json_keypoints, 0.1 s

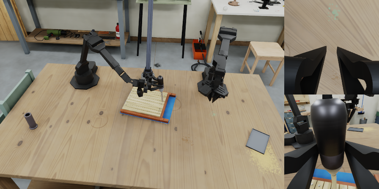R 272 98 178, -1 99 -11, 100 1 -1, 36. L 359 392 152, 2 0 -100, 72 69 1, 17. Camera 1300 84 1005, -74 -7 -66, -10 100 0
{"right": {"points": [272.4, -21.0, 190.7, 243.5, 98.1, 178.2, 299.6, 98.5, 177.7]}, "left": {"points": [356.9, 392.6, 271.6, 372.2, 405.0, 151.8, 345.8, 379.8, 151.4]}}

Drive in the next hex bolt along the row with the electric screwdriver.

{"right": {"points": [272.0, -20.3, 189.3, 245.0, 98.8, 176.6, 296.9, 99.2, 176.1]}, "left": {"points": [357.1, 392.5, 271.5, 372.2, 404.9, 151.8, 345.8, 379.8, 151.3]}}
